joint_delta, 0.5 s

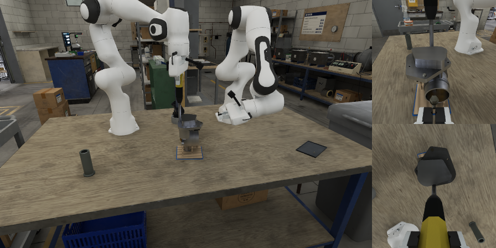R joints 47 -19 -6 133 -2 65 -22, 396 -65 1127, 0 0 -100, 90 -43 0, 31. L joints 1 11 6 142 76 80 -152, 439 125 958, -25 -93 -25, -97 26 0, 3. Camera 1310 -239 1325, -89 20 -40, 22 98 -1

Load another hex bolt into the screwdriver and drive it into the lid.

R499495505466500538502469 L500500500500500500500497
